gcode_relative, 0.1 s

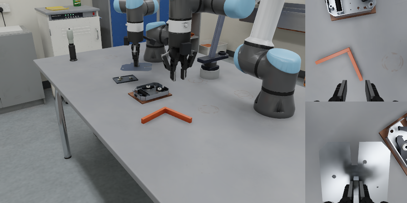R 358 -146 109, -1 -3 -100, 58 81 -2, 8. L 408 241 172, 0 1 -100, -98 17 0, 31. Camera 982 944 498, -50 -75 -44, -83 55 -1

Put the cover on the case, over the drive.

T1 G91 G1 X4.1 Y19.2 Z-0.7 A0.1 B-0.3 C4.3 S0.0
T2 G91 G1 X0.0 Y0.0 Z0.0 A0.0 B0.0 C0.0 S32.0
